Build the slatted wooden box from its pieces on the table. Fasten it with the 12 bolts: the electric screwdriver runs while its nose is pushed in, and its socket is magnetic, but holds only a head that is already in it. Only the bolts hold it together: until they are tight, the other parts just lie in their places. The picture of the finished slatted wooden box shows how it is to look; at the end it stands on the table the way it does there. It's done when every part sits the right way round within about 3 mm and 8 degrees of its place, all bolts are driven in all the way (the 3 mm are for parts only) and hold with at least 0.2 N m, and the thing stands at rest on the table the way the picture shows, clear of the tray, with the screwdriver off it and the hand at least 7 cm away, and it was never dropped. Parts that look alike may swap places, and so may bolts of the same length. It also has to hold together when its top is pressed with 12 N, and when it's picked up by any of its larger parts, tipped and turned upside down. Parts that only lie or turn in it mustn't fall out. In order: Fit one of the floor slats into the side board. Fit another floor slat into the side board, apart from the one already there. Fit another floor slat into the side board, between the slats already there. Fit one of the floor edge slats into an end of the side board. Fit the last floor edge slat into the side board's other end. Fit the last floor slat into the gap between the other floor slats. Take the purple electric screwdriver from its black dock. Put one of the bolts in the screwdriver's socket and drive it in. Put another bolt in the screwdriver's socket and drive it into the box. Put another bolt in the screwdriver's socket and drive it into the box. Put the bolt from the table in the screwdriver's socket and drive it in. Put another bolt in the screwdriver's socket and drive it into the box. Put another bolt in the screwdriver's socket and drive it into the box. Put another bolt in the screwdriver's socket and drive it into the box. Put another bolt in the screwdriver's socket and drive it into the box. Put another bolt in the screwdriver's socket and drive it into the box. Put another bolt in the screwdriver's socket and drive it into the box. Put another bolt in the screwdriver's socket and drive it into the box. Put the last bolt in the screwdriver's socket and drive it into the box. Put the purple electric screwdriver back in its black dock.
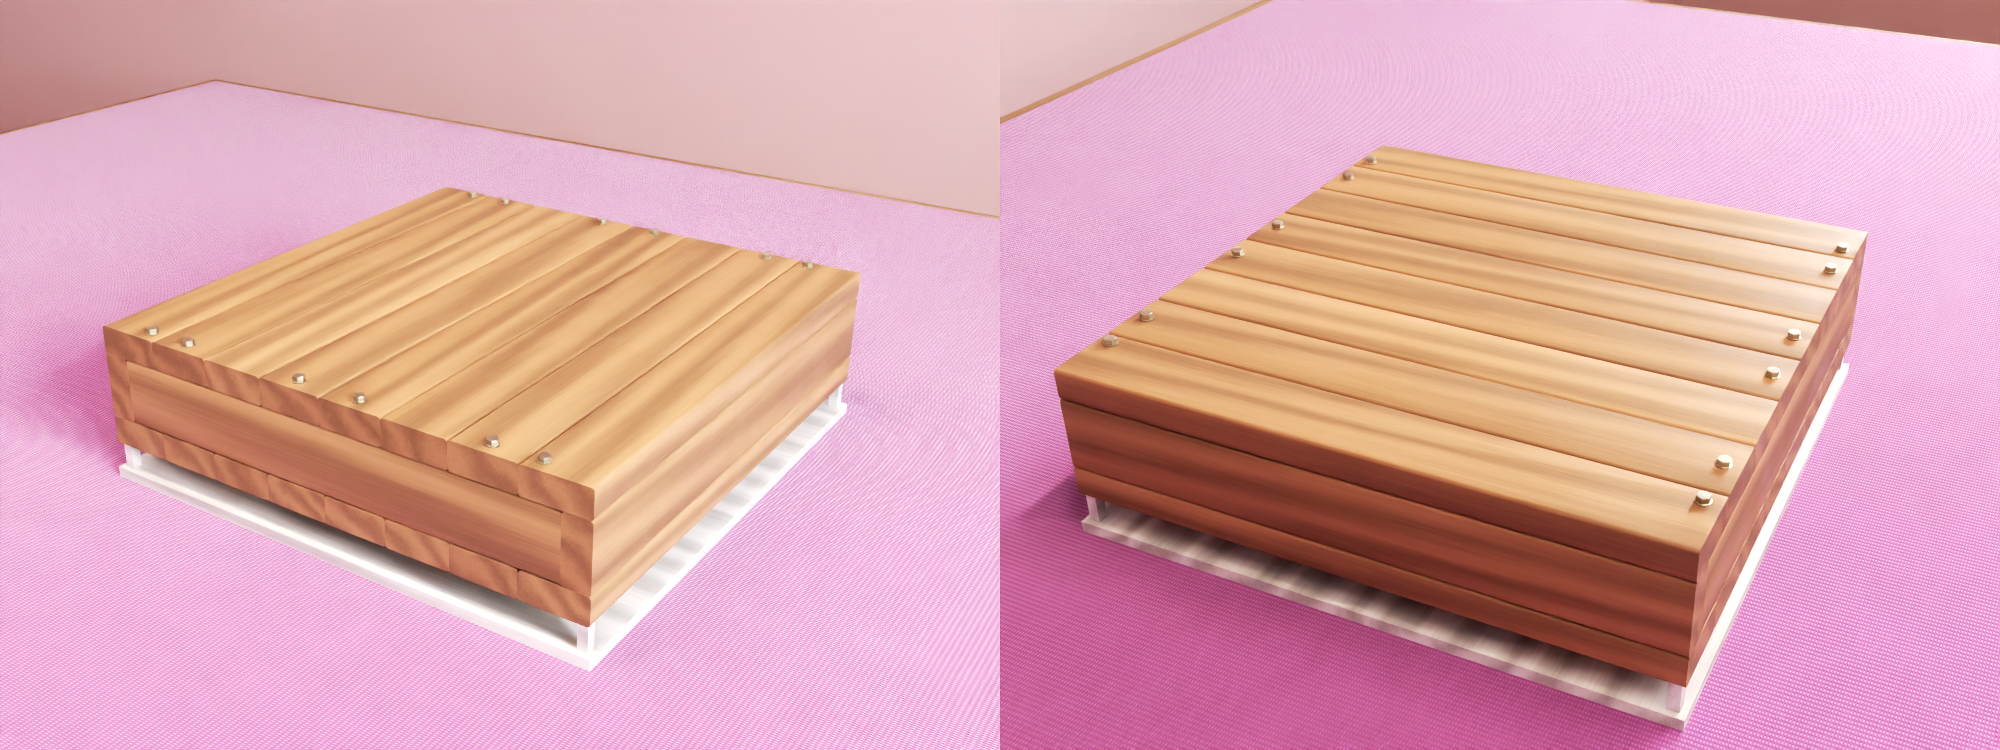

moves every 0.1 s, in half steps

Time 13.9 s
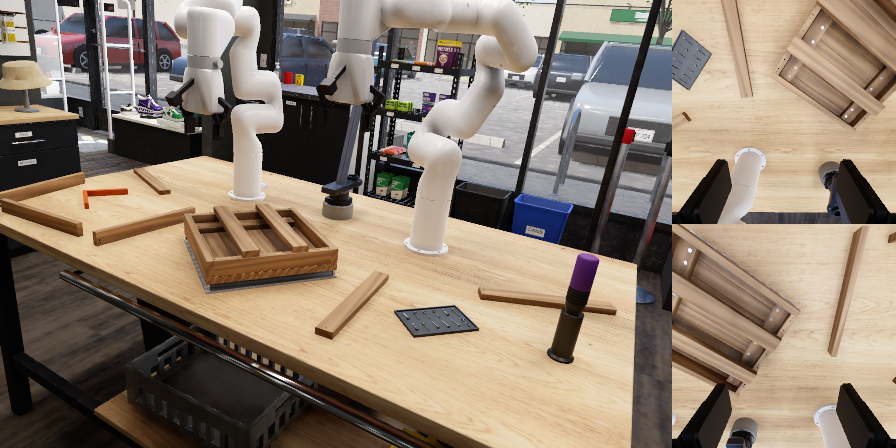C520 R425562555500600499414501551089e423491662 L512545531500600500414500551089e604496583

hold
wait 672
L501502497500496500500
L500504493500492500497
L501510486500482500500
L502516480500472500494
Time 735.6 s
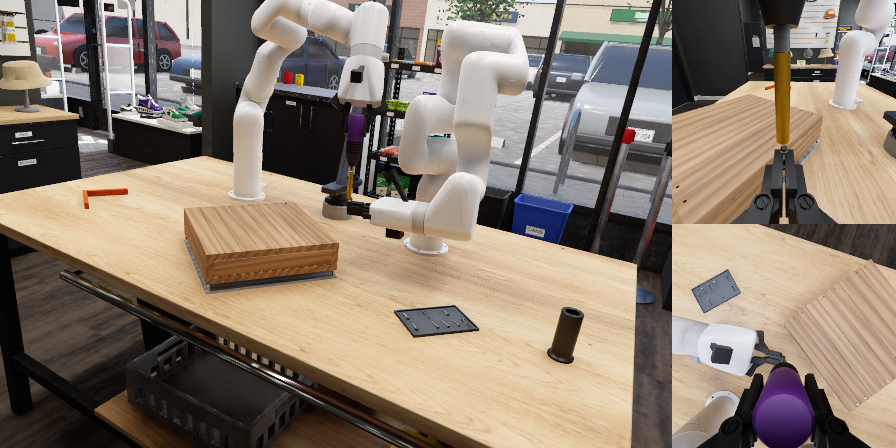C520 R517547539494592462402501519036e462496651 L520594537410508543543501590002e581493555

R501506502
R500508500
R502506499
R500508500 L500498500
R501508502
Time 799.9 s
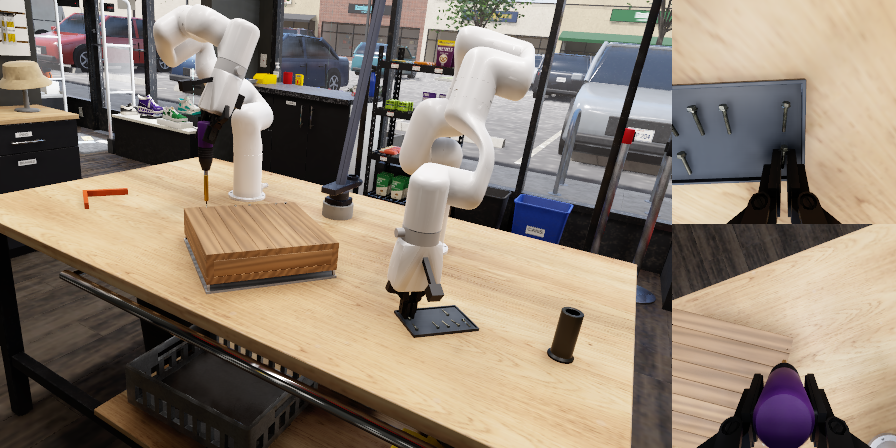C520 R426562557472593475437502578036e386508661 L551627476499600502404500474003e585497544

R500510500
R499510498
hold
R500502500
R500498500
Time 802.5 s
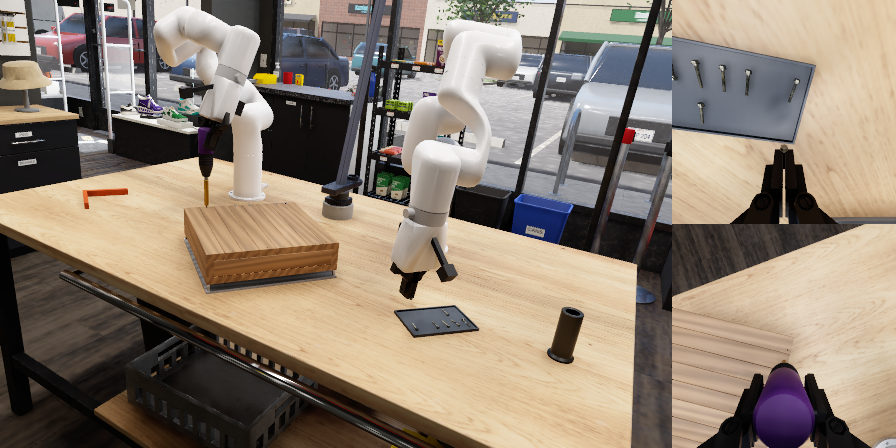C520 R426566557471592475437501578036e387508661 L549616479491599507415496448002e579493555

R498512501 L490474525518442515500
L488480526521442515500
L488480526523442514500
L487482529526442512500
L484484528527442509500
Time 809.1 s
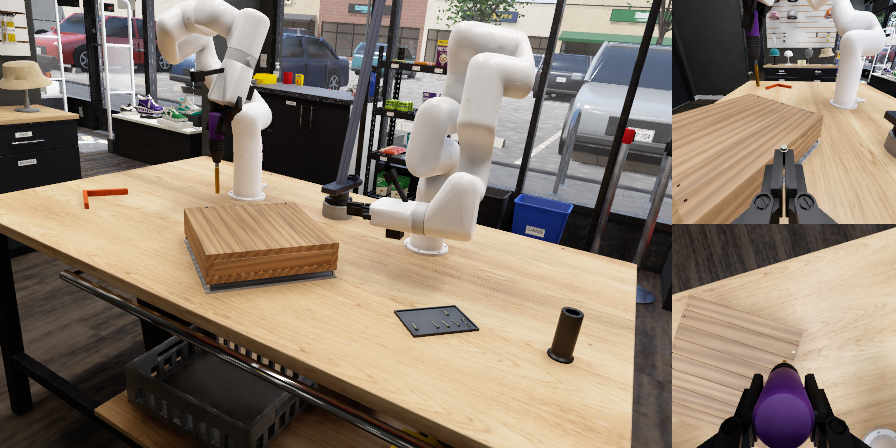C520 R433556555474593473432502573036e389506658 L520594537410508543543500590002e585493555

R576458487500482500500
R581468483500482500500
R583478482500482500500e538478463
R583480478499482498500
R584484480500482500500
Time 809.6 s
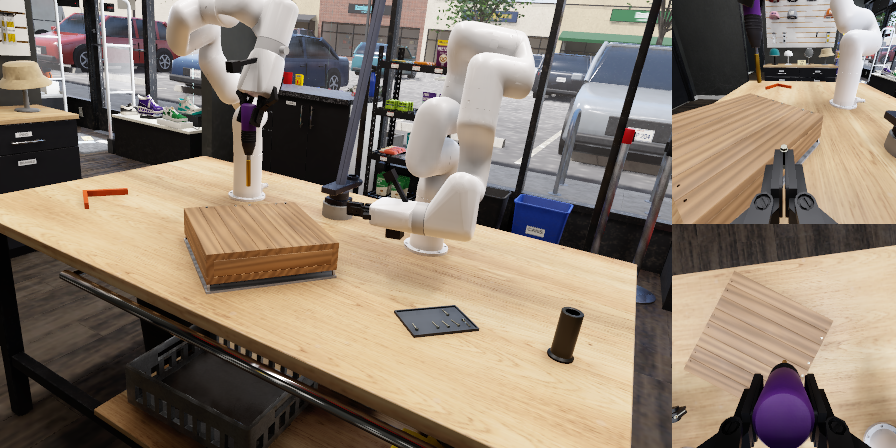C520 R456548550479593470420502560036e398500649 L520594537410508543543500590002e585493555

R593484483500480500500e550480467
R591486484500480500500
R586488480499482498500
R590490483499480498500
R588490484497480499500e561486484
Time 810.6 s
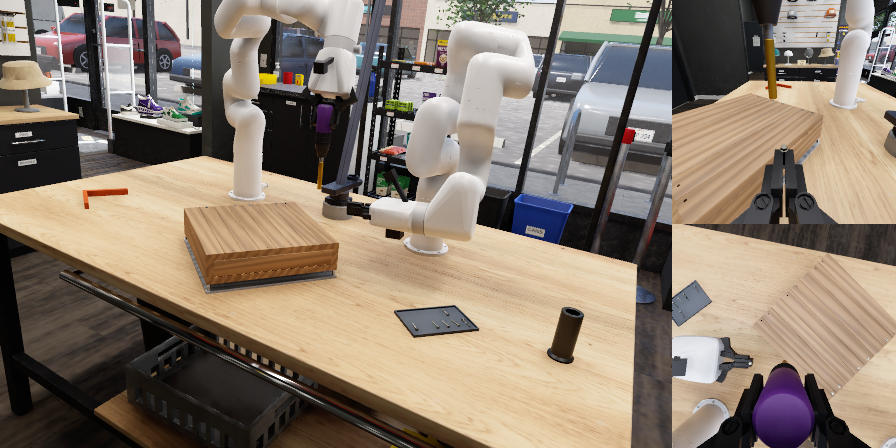C520 R501544543489593465405501531036e436491644 L520594537410508543543500590002e585493555

R575488485496484498500
R572492480496486500500
R555498478498488501500
R543500483497490499500
R526498489497494499500
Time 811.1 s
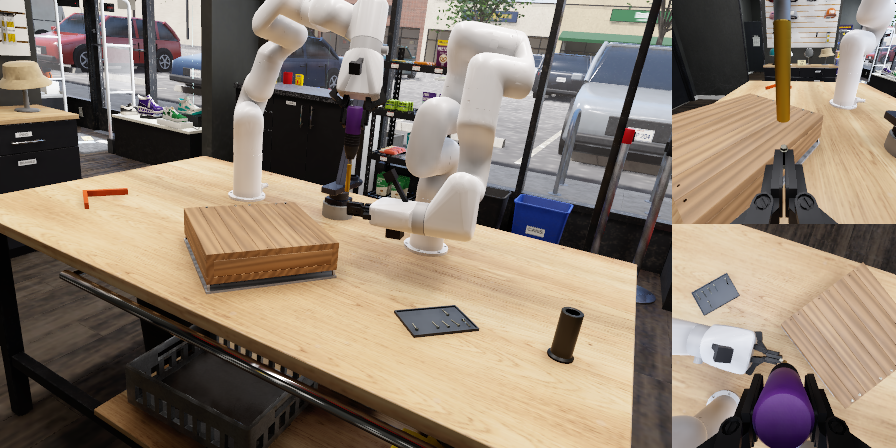C520 R516543539493592462402501520036e463496651 L520594537410508543543500590002e585493555

R513498494
hold
hold
hold
hold
R500498500502498499500
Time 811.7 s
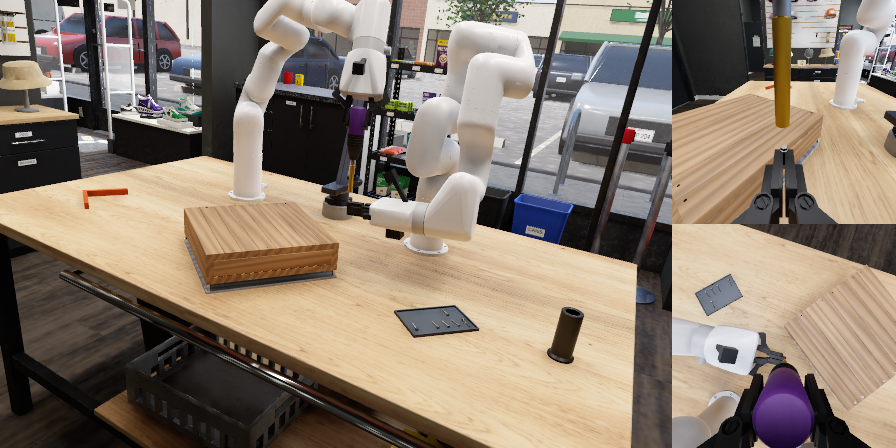C520 R518543539493592461402501520036e464496651 L520594537410508543543500590002e585493555

hold
R499496498500500500500
hold
hold
hold
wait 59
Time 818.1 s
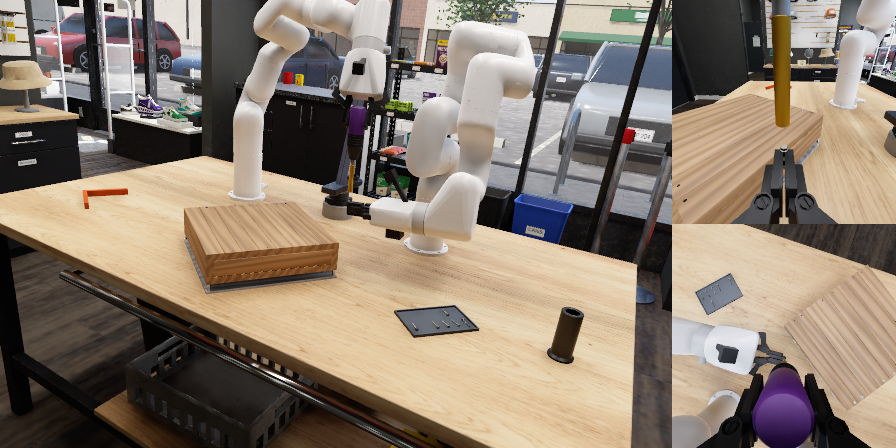C520 R517542539494592462402501519036e464497651 L520594537410508543543500590002e585493555

R501504502
R499510503e503500505
R499518503
R498520501
R498520501
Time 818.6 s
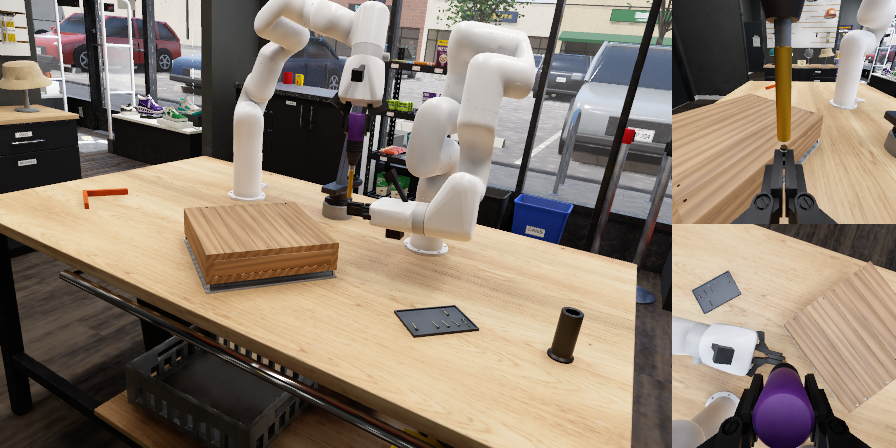C520 R517547539493592462402501519036e464497652 L520594537410508543543500590002e585493555

R499514503 L500498500
R501508502
R500506500
R500510500
R501510502
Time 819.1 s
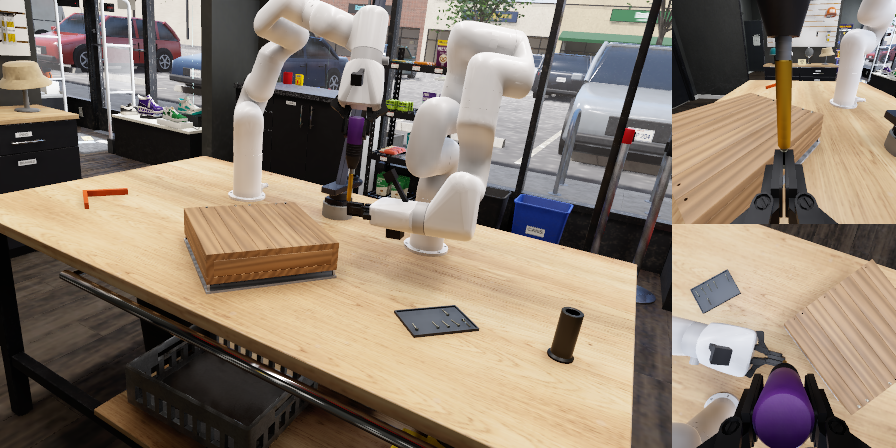C520 R517548539494592462402501519036e464496652 L520594537410509543543500590002e585493555

R501510502
hold
R500510500
hold
R500510500
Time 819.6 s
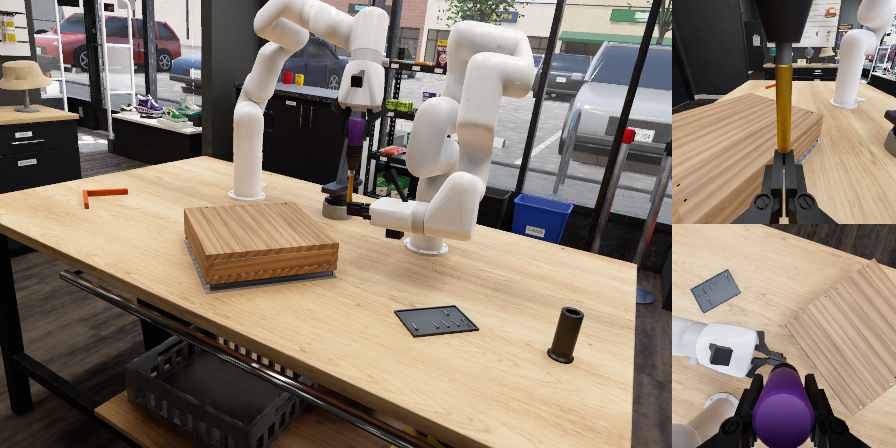C520 R517549539494592462402502519036e464496652 L520594537410509543543500590002e585493555

R501508502
R501510502
R501510502
R500510500
R500510500
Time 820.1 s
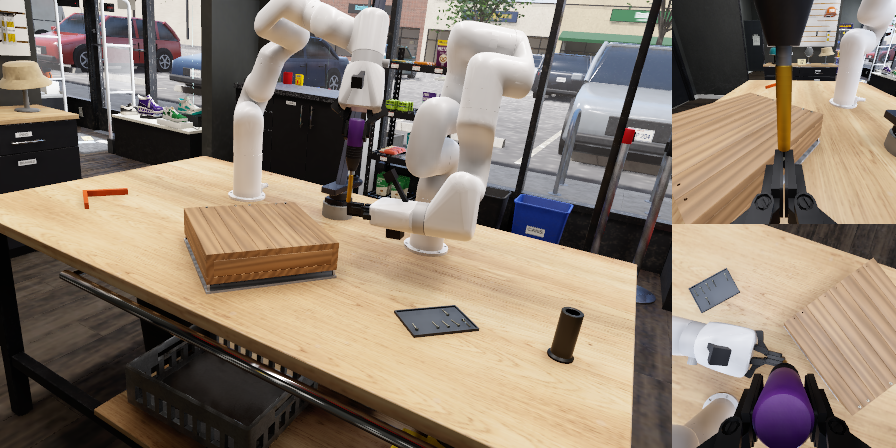C520 R517550539493592462402500519036e464497652 L520594537410509543543500590000e585493555

R503506501
R502502499
R502500499 L499498503
R500496500
R501498502500500500500 L500500500500500500500
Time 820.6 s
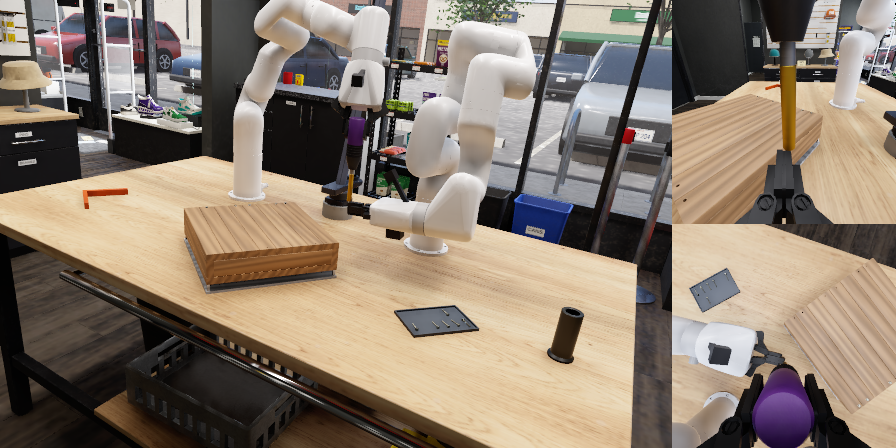C520 R518549539493592462402501519037e464497652 L520594537410508543543500590000e586493555

hold
L501500497
R500500500
hold
R500500500
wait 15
L500498500500500500514
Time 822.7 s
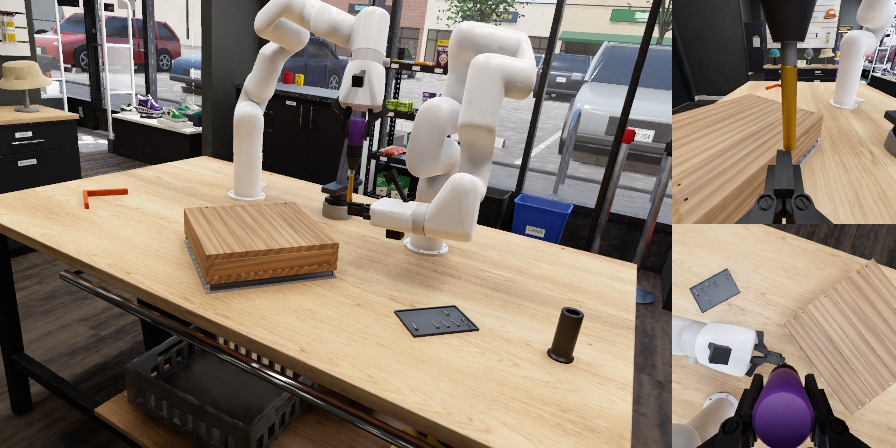C520 R518549539493592462402501519037e464497652 L520594537410508543543500590000e586493555

L500498500500500500510
hold
hold
hold
hold
hold
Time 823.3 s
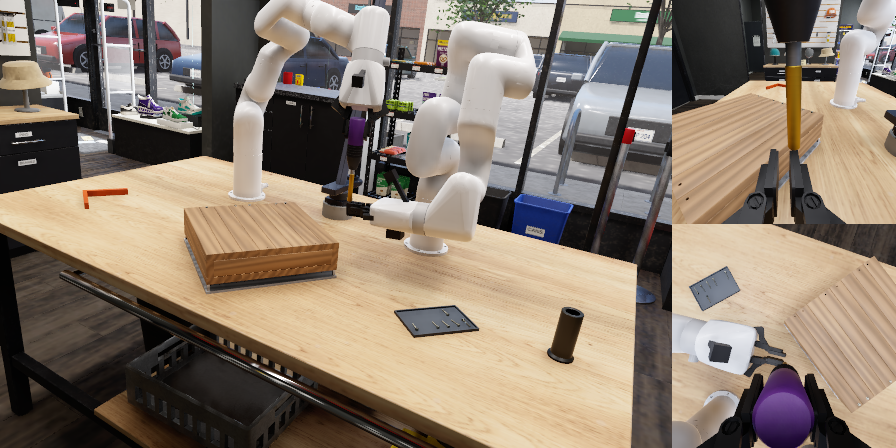C520 R518549539494593463402501519037e464497651 L520594537410508543543501590010e585493555

hold
hold
R499498498 L506498499
R497492499 L513496494
R488484500498504501500 L522492489503500498500
R476474503501508502500 L530486484506498491500
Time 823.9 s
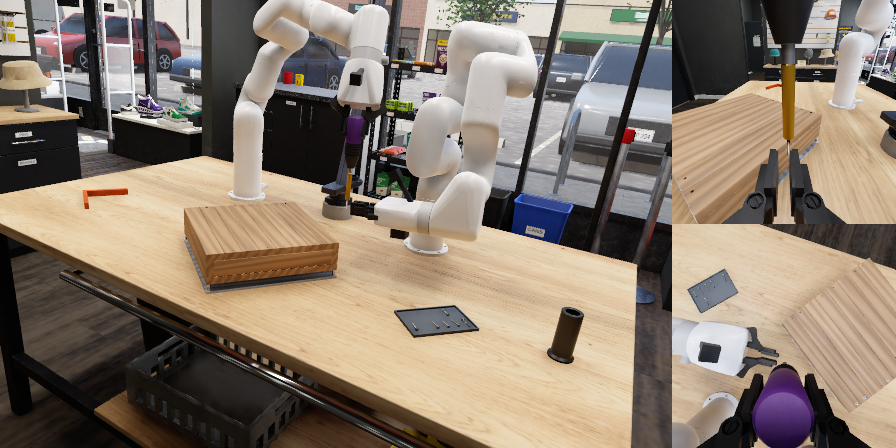C520 R516547540493592462402500521037e463496652 L523593535410508543543498590010e586493555

R464464506500510500500 L535476481510498482500
R444462508500512500500 L538468477517496473500
R426464510502516499500e429478499 L535460476521494466500
R415468514503520498500 L534454475527492460500
R412482516503520498500e337490435 L530454472528492457500
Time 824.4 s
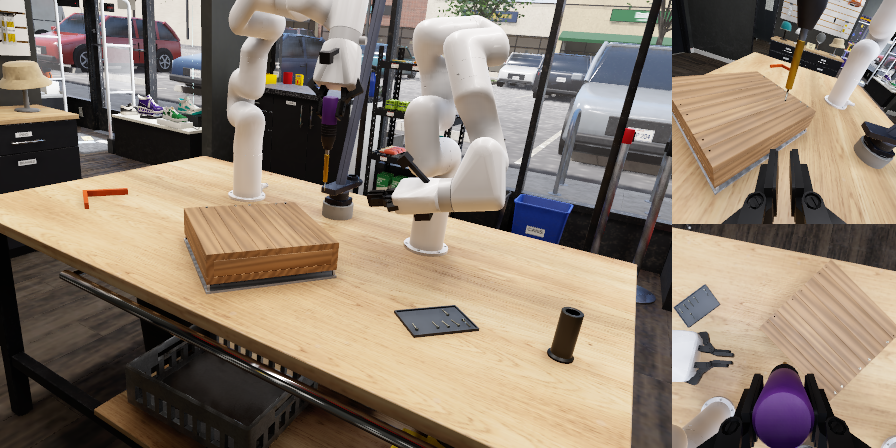C520 R499538542489593464406502534037e446492650 L533584529413527541533471590010e566491571

R409494516503518501500 L529458471529490459500
R405488518500518500500 L535462465528486457500
R405492518502520499500e413514495 L542468461529482455500e456514520
R399498515502522499500 L545474454528478450500
R401500514502522499500 L544484452528476450500
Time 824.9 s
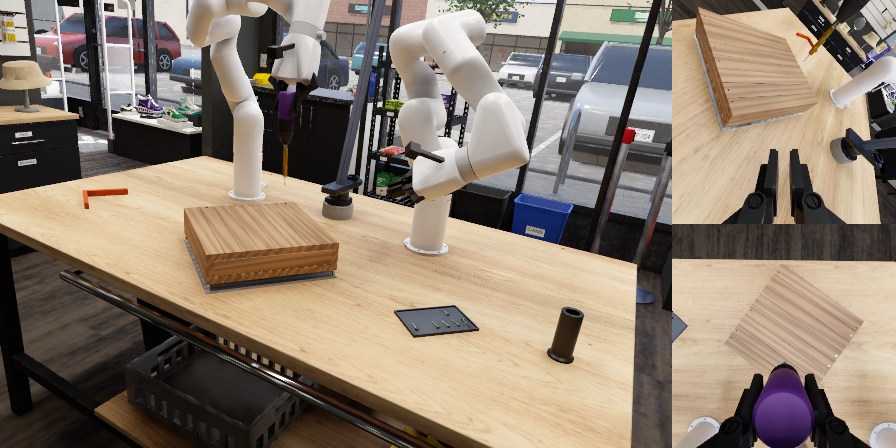C520 R474538545483593468414502550037e415495642 L543575519423552538500441581010e553494580

R404504516501522502500e439518519 L547496446525472452500
R397510516501522502500 L547506443525470452500
R394512518501522502500 L546518444522468452500
R395512520500522500500e444522534 L543526443520466453500
R397518518498522501500 L540534447518464452500e486504481
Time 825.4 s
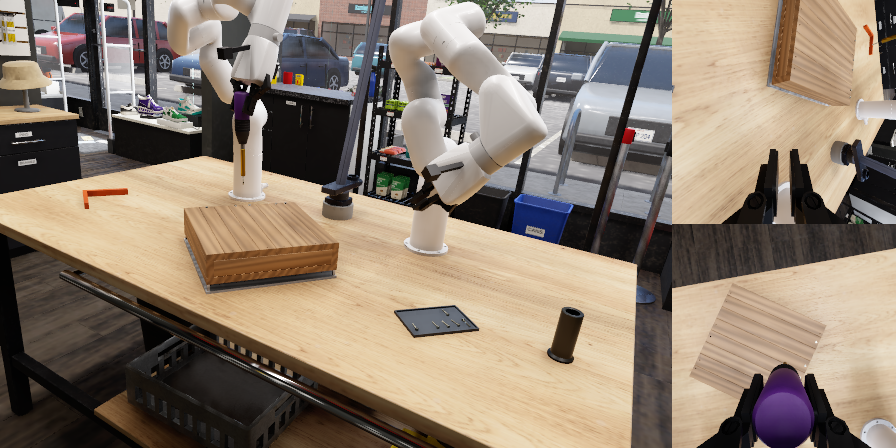C520 R446542549477593471425502566037e399500649 L555579504441574531452436560010e552494576

R399526515498520501500 L540540450514462454503
R408534514499520503500 L536546452512460455500
R416536511501520502500e472518531 L537552454509456457500
R432540511501518502500 L532558460506456456494
R441542510498516501500 L531562462505454457500e457520487
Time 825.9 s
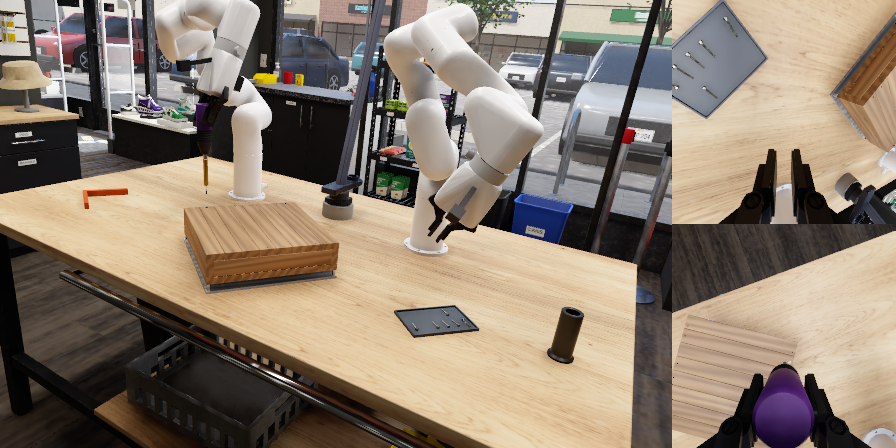C520 R424552552471592475438501578037e390505658 L565591493463590522414458528013e548496571

R461538510498510501500 L527564463502452457500
R476528507498508501500 L528566464498452459500
R490518503 L523566472498452462500
R496512500 L520564479495454465500
L513558483494460471500
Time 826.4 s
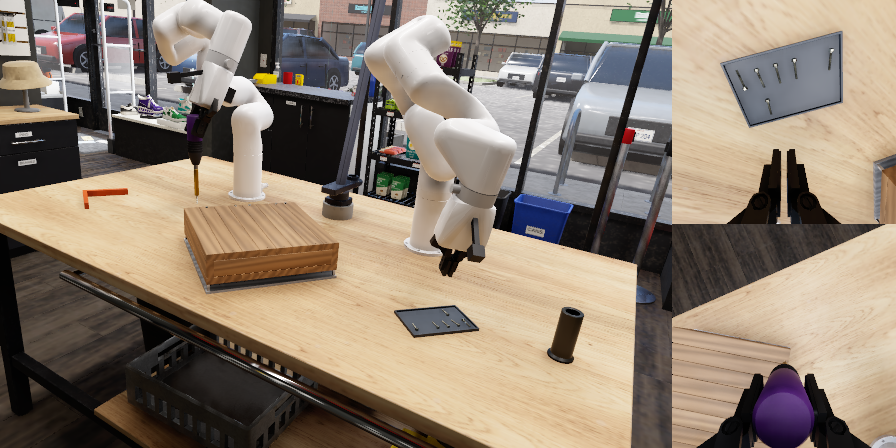C520 R420558554469592476442502581037e388507661 L570607485488599511401490488005e536503566

L514546489493468476500
L510532494494478483500
L505520497495486489500
L503510498497492495500
hold
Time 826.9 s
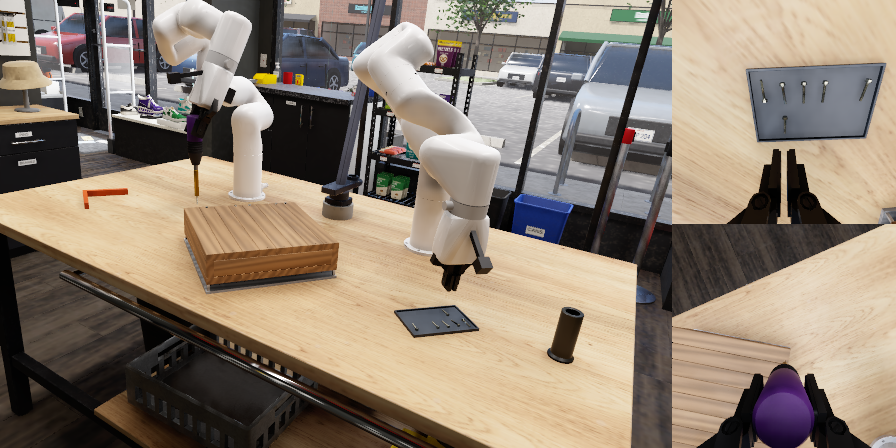C520 R420558554469592476441502581037e388507661 L572613483498600507404500473005e529508565

hold
hold
hold
hold
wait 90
L500502500
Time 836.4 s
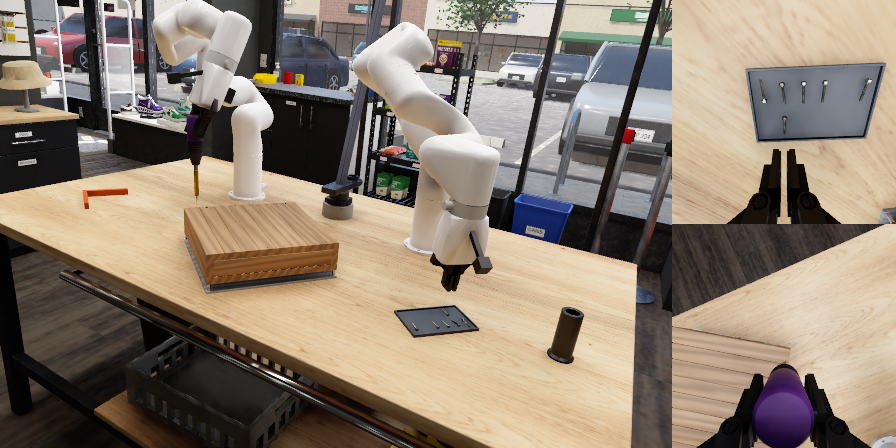C520 R420558554469592476441502581037e388507661 L572613483498600507404500473005e529508565

R500500500 L499510503
R498504501 L499520503
R497508502 L499536503501500497500
R497510502e491508501 L499548503
R498510501 L498550504500502500500
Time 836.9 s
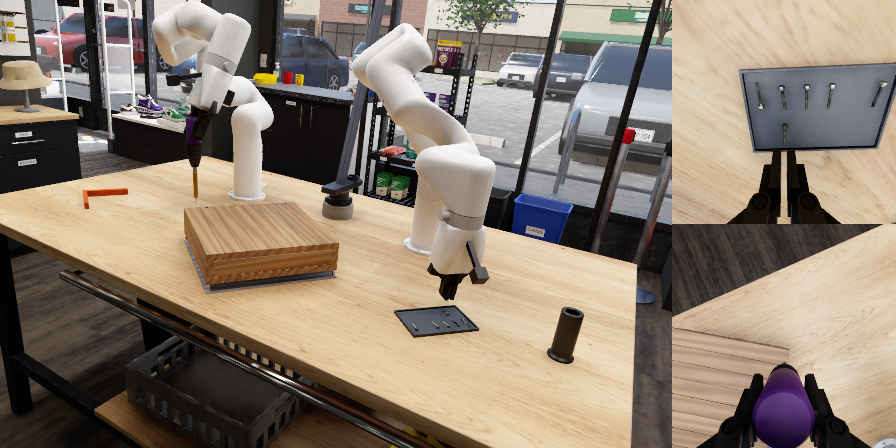C520 R419559554469592476442502581037e387508661 L572619484499600507404501473005e529509562

R500508500 L499538503500502500500
R502504499 L497526502
R500504500 L497516499
R498504501 L501508497
R496506500 L502502496
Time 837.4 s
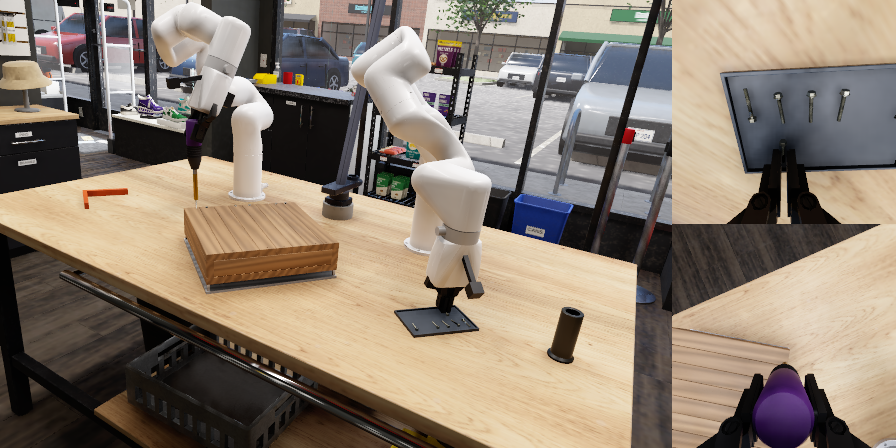C520 R419561554469592476441502581037e387508661 L572627484499600508403501474005e528510558

R495504499 L501500495
L501502495
R497504499 L500502496497500499500
L502502496492500498500
R500508500 L502504499492500498500
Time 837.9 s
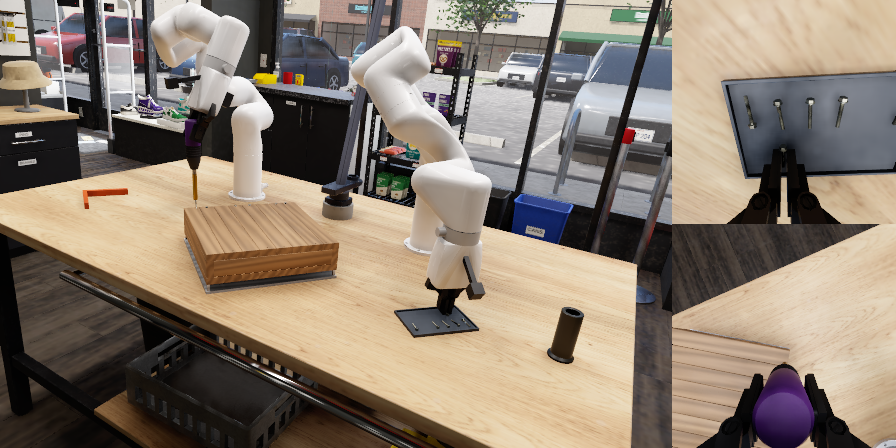C520 R419561553470592476441502581037e386508661 L572627483499600505403501474005e528511558

L500502500495500499500
R501506502
R502506503 L500500500497500499500
hold
hold
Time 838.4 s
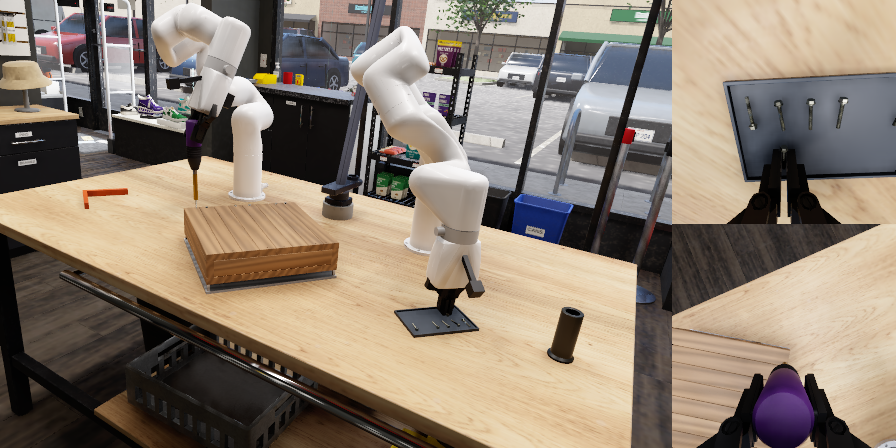C520 R419561554469592476441502581037e387508661 L572627483500600502403501474005e528510559

hold
hold
hold
hold
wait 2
L500500500500500500495
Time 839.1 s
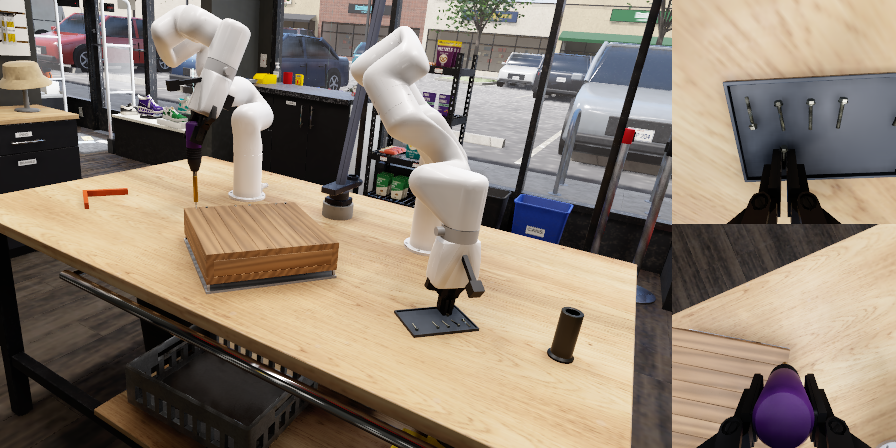C520 R419562554470592476441502581037e386508661 L572627483500600502403501474005e528510559

R500500500
R499504498
R499510498
R500510500
R500506500
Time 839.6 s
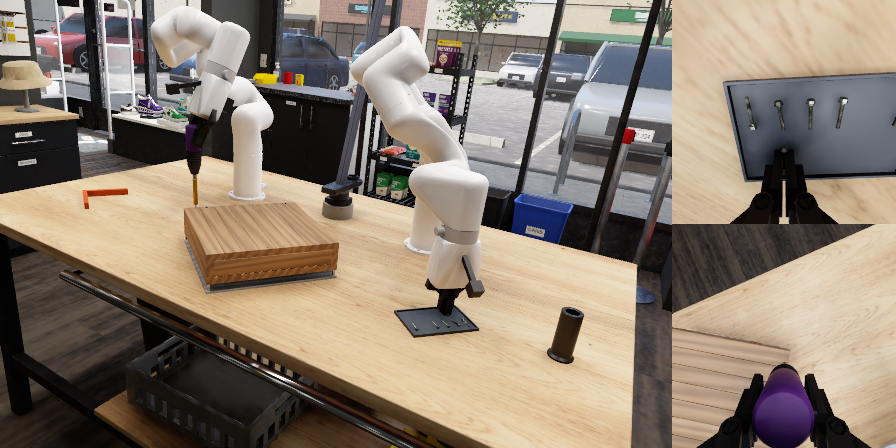C520 R419564554470592476441502581037e386508661 L572627483500600502403501474002e528510559

hold
hold
R500498500
hold
hold
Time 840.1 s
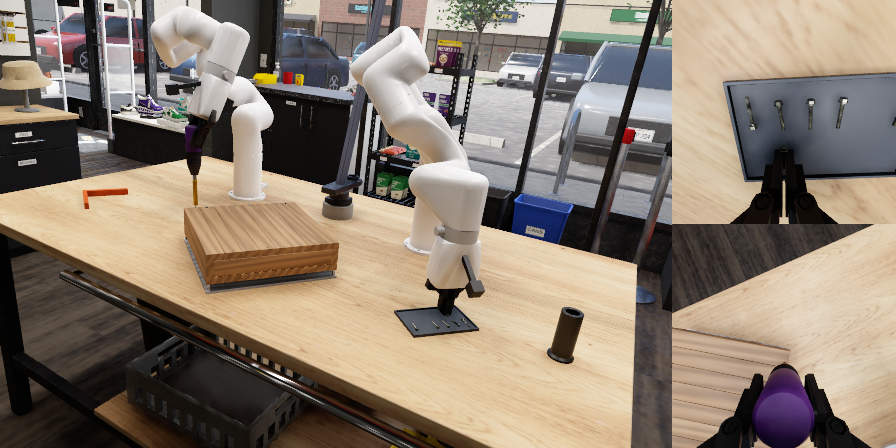C520 R419565553470592476441502581037e386508661 L572627483500600502403501474002e528510559

hold
hold
hold
hold
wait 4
R500500500 L500496500
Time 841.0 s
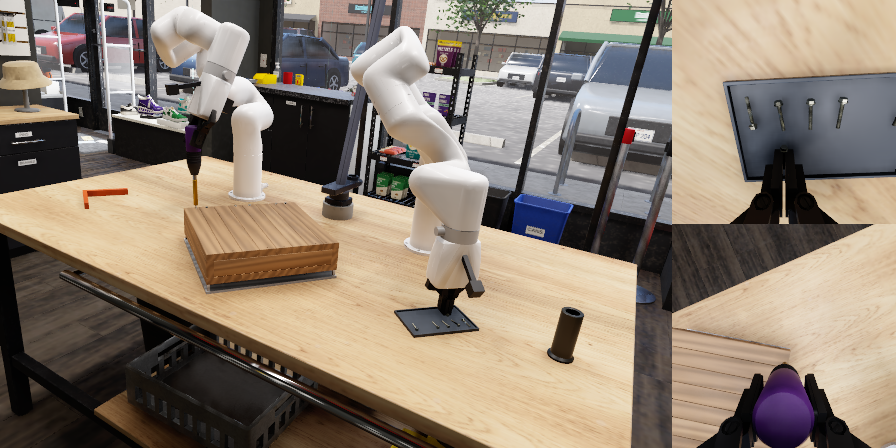C520 R419565553470592476442502581037e386508661 L572627483500600502403501474002e528510559

R501502502 L500492500
R501506502 L497480499501502502500
R500510500 L496470500502506503500
R500514500501500502500 L493458504503514510500
R498516501 L490454511505522516500
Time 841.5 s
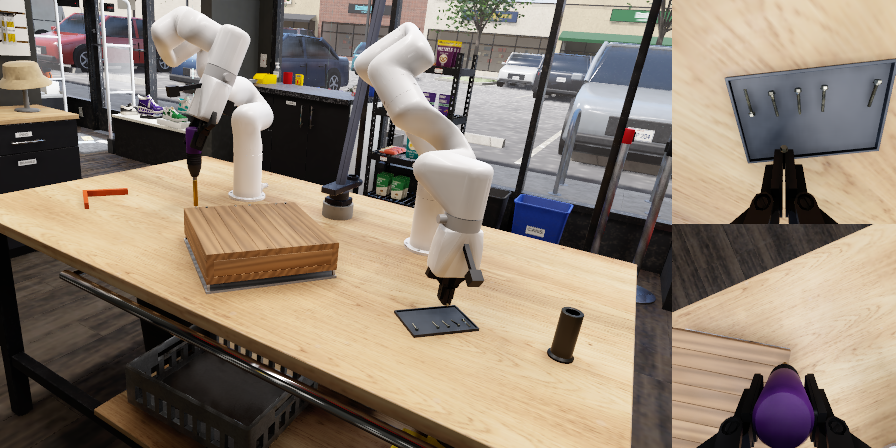C520 R419566553469592476441502581037e387508661 L571620483496600503402496481002e530508563

L485452518505530520500
R497512502 L479454527507538526500
R498512504 L471460534507546531500
L466464537505550535500e552468513
L459472541501550537500
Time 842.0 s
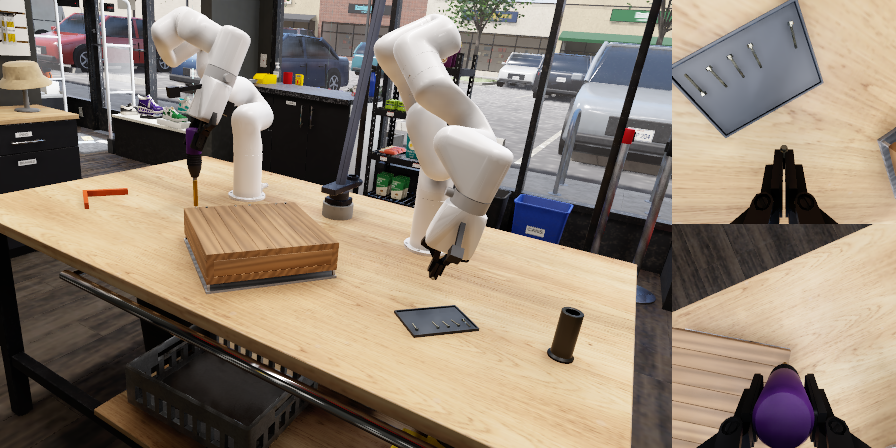C520 R419566553469592476441502581037e387508661 L564609491474596512406472518002e542499568

R497512502 L458474542501548539500
L457478545499548540500
R497512502 L455478541494546541500
R498512501 L456482543491544543500e534488503
R498514501 L456484543489542544500
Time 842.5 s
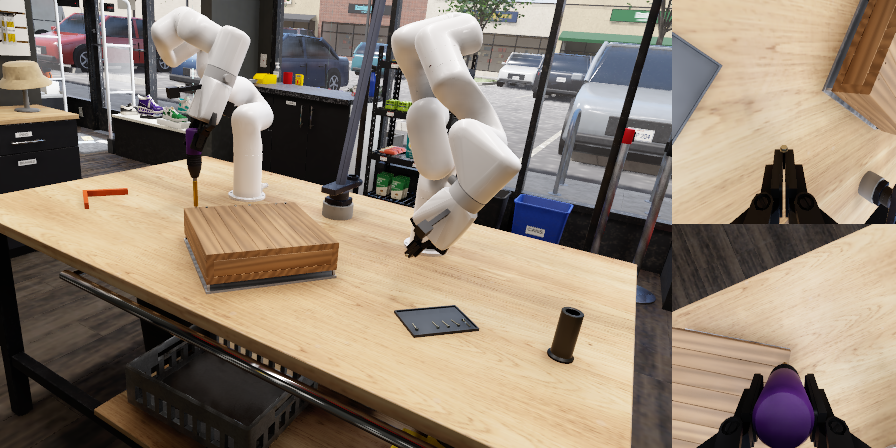C520 R419566553469592476441502581037e387508661 L553604502449583524436445554002e553494571

L457486545488540545500
L455486546486540546500
L456486543481536546500
R498514504 L458486547480534547500
L458484547478532548500
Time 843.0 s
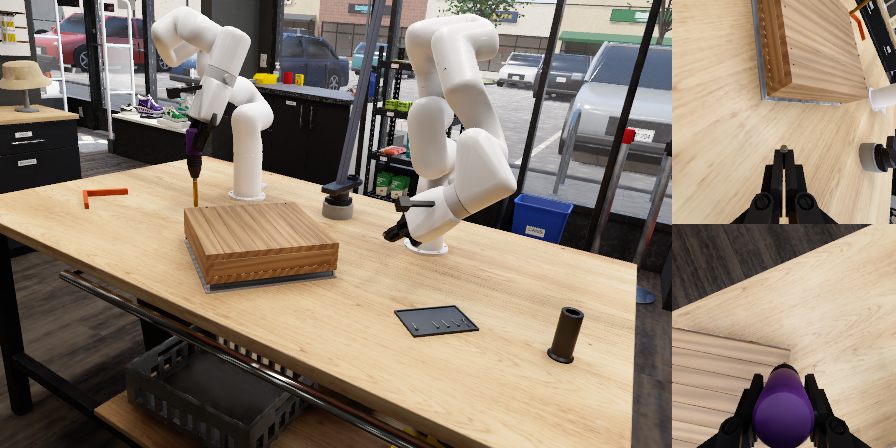C520 R419567553469592476441502581037e387508661 L541600514429562533484439578002e561492570

L457486552478530548500
L456488550476526550500
R499514503 L457488549474524549500
L457488545472520550500
L460492546472518550500
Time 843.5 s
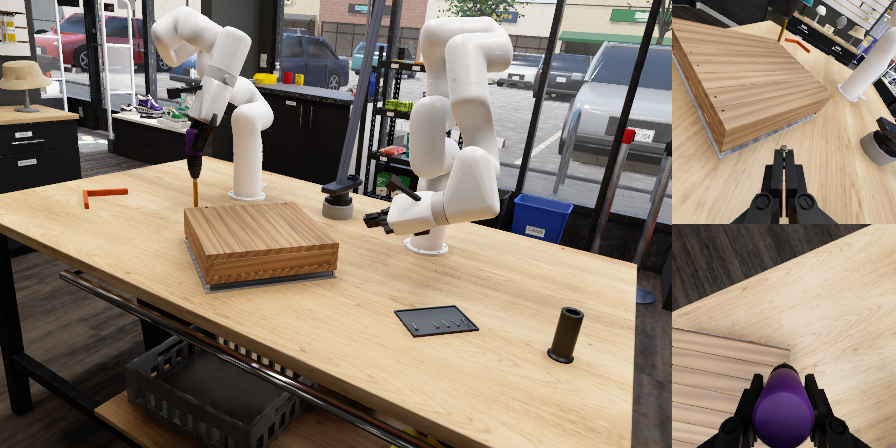C520 R419567553469592476442502581037e387508661 L530597527415535540526462589002e570491567

L462492544472514550500
L461492540473512547500
R498514504 L464490533476508541500
L473490528480506533500e547510474
L480492521484504524500
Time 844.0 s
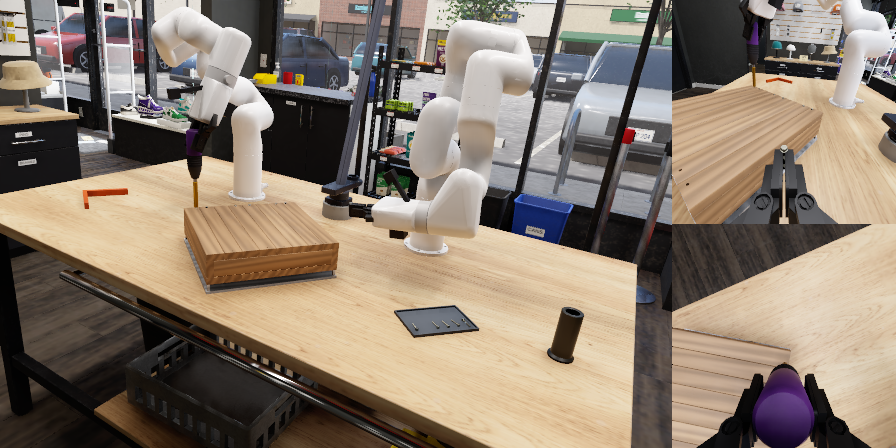C520 R419567554469592475441502581037e387508661 L521595536410511542542495591002e584493557

R498514501 L488496512490502515500
L494500506495502508500
hold
R498514504
R497514502
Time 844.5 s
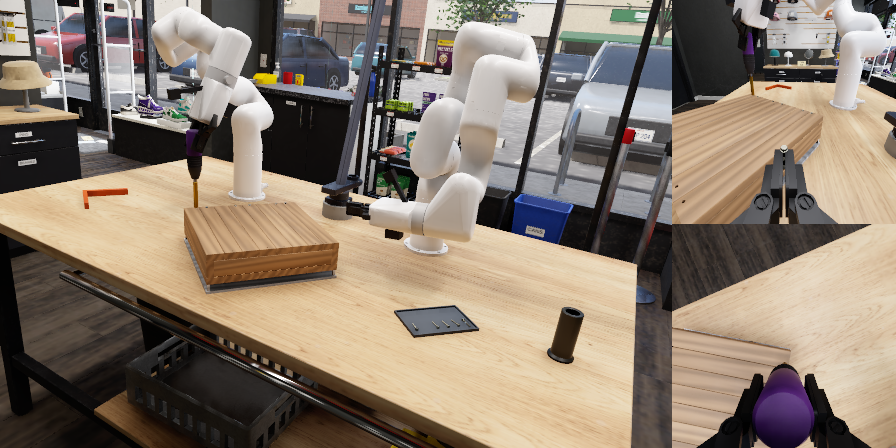C520 R420567553469592476441502581037e387508661 L520594537410508543543500590002e589494555

R497514502 L500500500
hold
R499514503e492506498
hold
R497514502
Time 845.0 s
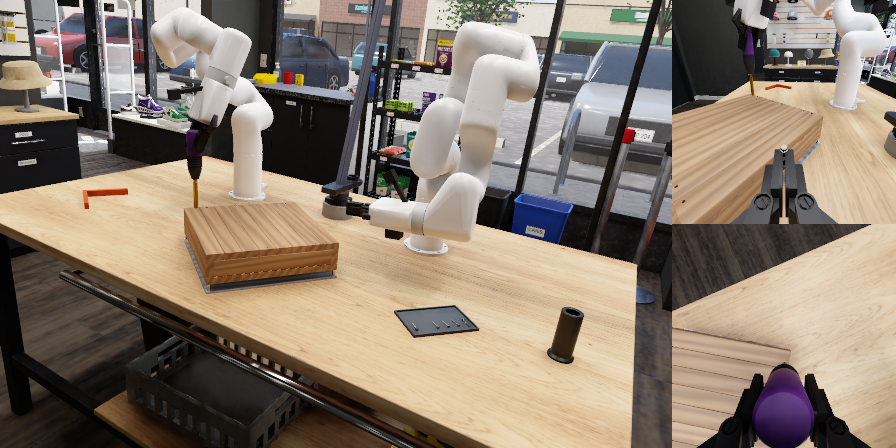C520 R420567553469592476441502581037e386508660 L520594537410508543543500590002e589494555

R497514502
hold
R498514504
hold
hold
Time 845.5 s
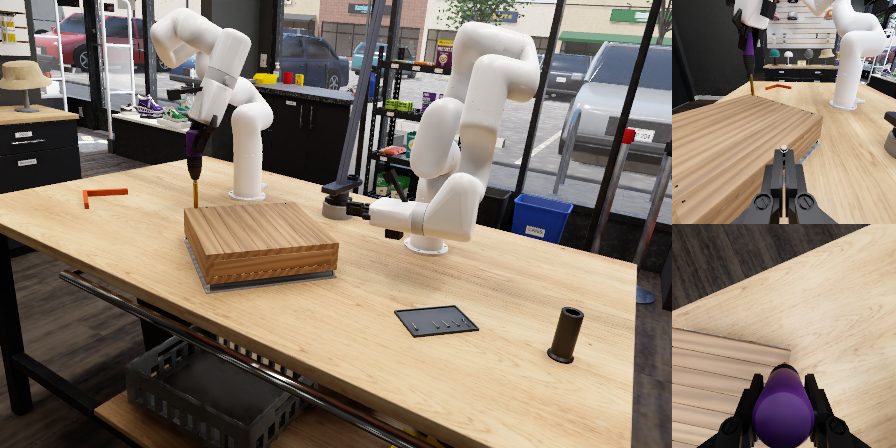C520 R419568554469592475441502581037e386508661 L520594537410508543543500590002e589494555

hold
hold
hold
hold
hold
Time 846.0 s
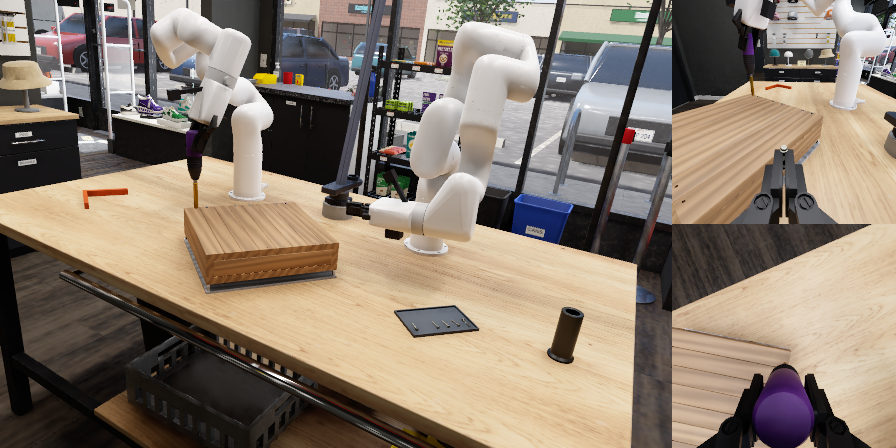C520 R419568554469592475441502581037e386508661 L520594537410508543543500590002e589494555

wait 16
R498508501
R498502501
R500488500503498501500
R503472501502496499500
R510452501502492499500
